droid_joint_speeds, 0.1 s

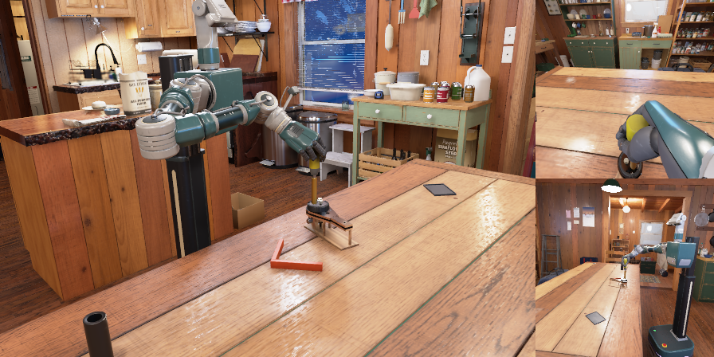R joints 68 65 -70 134 41 -70 113, 507 -118 225, 27 53 -80, 88 -47 0, 0, tips 13 40 123, 22 47 124, 7 47 122, -10 44 56, -22 42 51. Torso joints 655. Base. Camera 966 -1267 558, -46 83 -30, 88 47 -4

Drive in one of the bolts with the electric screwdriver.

[-0.02, 0.01, -0.01, -0.01, -0.02, 0.02, 0.00, 1.00, 0.000, 0.000, 0.000, 0.000, 0.000, 0.000, 0.000, 0.000, 0.000, 0.000, 0.000, 0.000, 0.000, 0.000, 0.000, 0.000, 0.000, 0.000, 0.00]
